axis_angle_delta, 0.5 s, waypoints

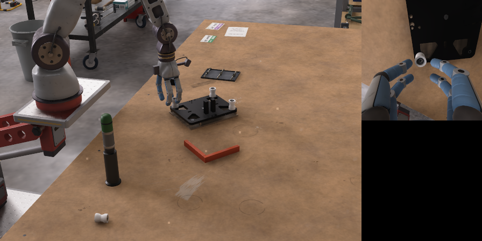R 640 181 68, 3 -2 -100, 68 -73 4, 37, tips 18 -26 147, 18 26 147, -18 26 147, -18 -26 147. Base. Camera 1271 -1524 928, -29 84 -46, 95 31 -4

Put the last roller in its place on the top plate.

position: 7.7 -15.4 2.3; rotation: 0.50 0.32 -0.80 17.6; thumb: 0.0 0.0 0.0; index: 0.0 0.0 0.0; middle: 0.0 0.0 0.0; ring: 0.0 0.0 0.0
